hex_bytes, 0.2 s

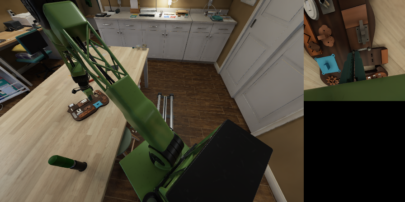R -534 693 568, -10 99 -11, -75 0 66, 6. Base. Camera 710, 0 78 63, 100 0 0

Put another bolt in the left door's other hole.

7FD7FF814800800800FFE800800800
